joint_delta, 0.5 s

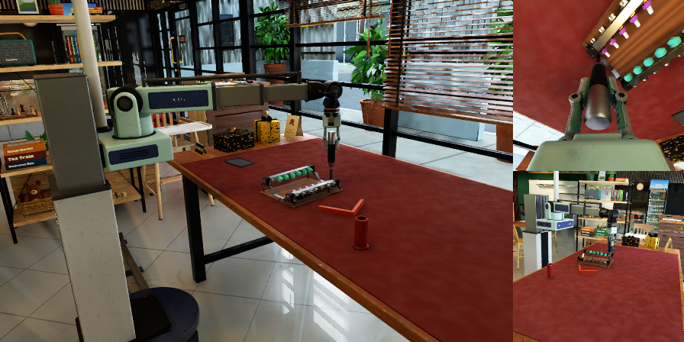R joints 23 90 155 155 0 -89 -74, 763 -295 182, 1 -1 -100, -78 63 -1, 29. Torso joints 685. Base. Camera -264 -1492 593, 46 83 -31, 87 -50 -4

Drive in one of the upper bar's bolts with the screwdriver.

R501518500500500482499471 B500500500
